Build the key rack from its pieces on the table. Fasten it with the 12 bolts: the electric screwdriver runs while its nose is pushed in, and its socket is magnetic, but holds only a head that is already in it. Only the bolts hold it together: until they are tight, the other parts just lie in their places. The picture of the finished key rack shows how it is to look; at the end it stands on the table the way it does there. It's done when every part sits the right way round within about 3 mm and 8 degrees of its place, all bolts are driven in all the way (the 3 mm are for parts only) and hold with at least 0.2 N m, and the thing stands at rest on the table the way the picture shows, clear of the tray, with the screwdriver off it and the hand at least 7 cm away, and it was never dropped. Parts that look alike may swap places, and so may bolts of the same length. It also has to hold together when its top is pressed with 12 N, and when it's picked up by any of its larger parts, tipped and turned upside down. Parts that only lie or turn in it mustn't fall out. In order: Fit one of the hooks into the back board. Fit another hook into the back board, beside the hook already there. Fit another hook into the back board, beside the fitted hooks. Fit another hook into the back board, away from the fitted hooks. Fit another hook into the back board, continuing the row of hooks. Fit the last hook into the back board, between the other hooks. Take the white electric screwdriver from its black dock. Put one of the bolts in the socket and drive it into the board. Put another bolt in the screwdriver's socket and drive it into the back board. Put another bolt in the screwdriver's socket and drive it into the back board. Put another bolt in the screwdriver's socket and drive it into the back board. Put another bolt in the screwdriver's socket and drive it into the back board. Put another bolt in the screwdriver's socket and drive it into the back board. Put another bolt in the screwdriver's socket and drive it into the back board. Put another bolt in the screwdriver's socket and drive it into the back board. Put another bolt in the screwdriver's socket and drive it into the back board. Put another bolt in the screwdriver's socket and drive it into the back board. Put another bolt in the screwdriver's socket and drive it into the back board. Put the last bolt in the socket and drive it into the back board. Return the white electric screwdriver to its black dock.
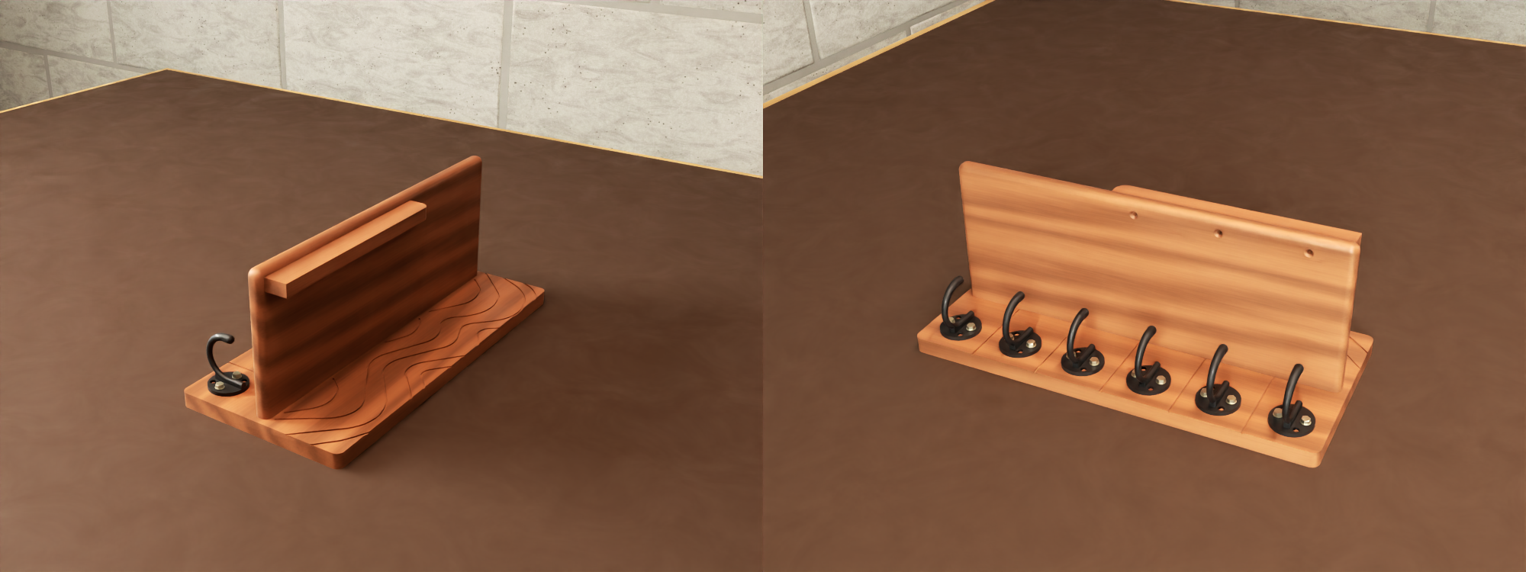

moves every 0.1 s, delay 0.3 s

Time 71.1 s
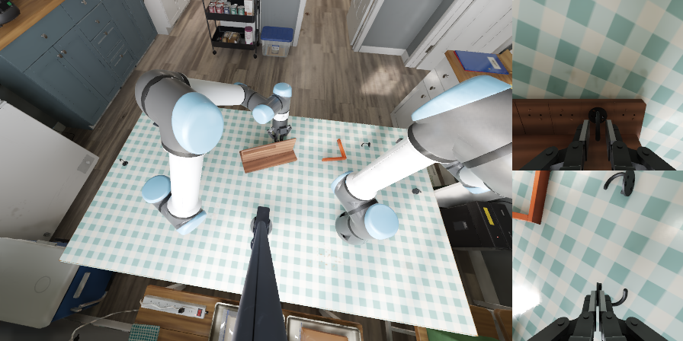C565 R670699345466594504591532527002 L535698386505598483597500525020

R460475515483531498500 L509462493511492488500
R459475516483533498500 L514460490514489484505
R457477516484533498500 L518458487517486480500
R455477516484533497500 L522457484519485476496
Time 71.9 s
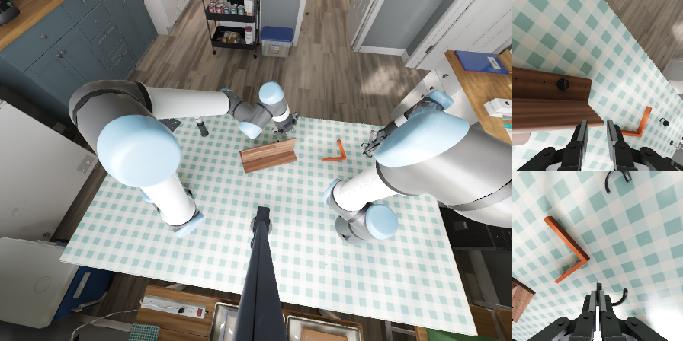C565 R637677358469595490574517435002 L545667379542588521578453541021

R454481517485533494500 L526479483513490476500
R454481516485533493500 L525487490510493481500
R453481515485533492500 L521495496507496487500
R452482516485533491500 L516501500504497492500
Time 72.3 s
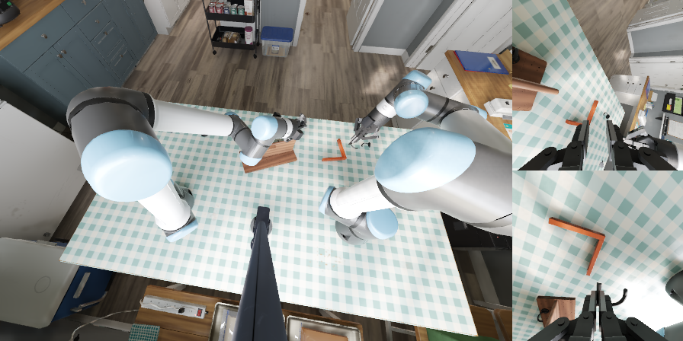C565 R616668365471594482533492406002 L555652368565558549544418538022

R453484516485532491500 L510504502
R456486516486530492500 L506504503501500499500
R461489515488526492500
R469493512490521494500
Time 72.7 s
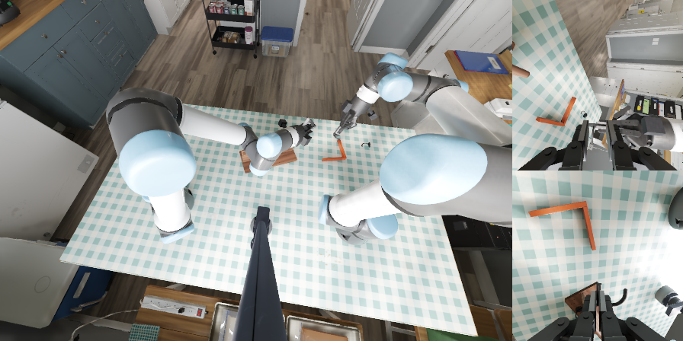C565 R596659372473593475482470406002 L563650367570542558527410534022

R479495509493515496500 L500500501
R487497506496509498500
R494499503498504499500
hold
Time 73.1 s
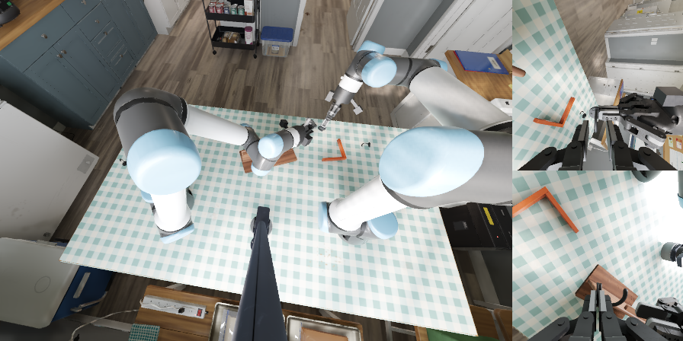C565 R581655378473591469447459426002 L564651367570542558527409533022

hold
hold
hold
hold
hold
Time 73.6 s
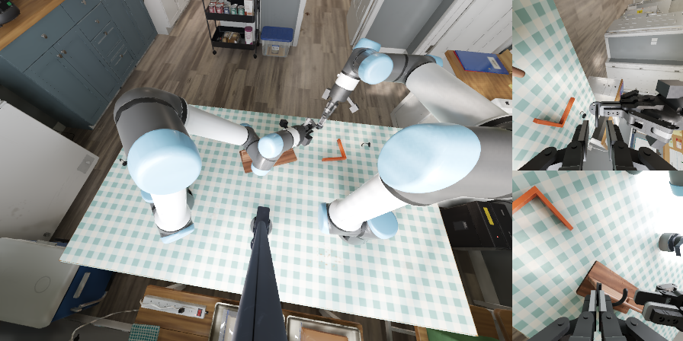C565 R578654379473591468443458430002 L564651368570542558527409533022

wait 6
L501501500
L503502502
L506504504501500501500
L508505506
L510505507501500501500
L509506507
L507504506
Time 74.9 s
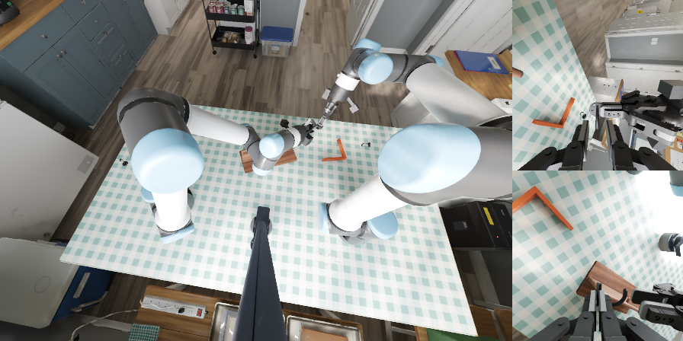C565 R578654379473591468443458430002 L566652368570542558528409532022

L505503504
hold
hold
L500500500
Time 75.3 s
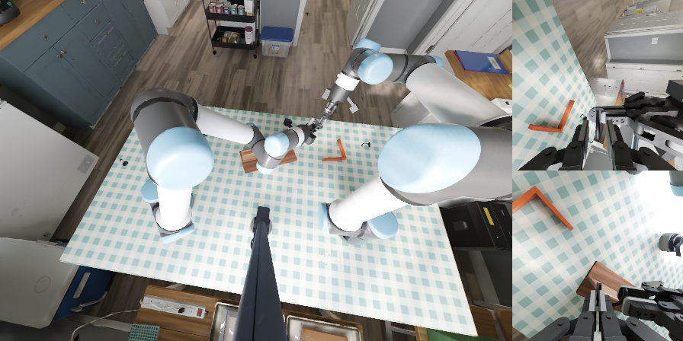C565 R578654379473591468443458430002 L569654371569542558528409532022

L500500500500500500478
hold
hold
hold
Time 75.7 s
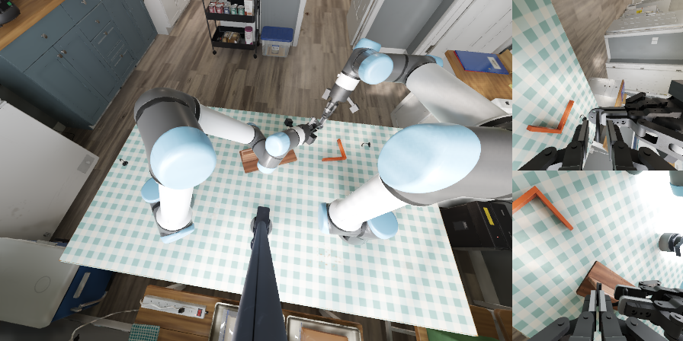C565 R578654379473591468443458430002 L570655372570542558528409532022

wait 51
R500500500500500500514
R500500500500500500507
hold
hold
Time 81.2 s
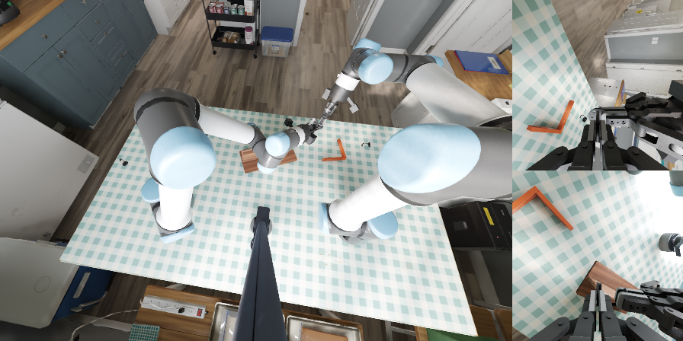C565 R578654379473591468443458430002 L570655372570542558528409532005

hold
R500498501
R501496503
R503491504
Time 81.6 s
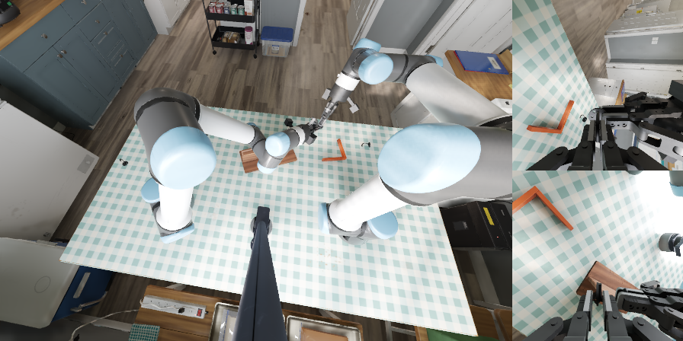C565 R578654379473591468443458430013 L570655372570542558528409532005

R505487505
R511485505502497501500 L498502502499501502500
R518487503503492502500 L496505504497502505500
R526490501506486504500 L491510508494504511500
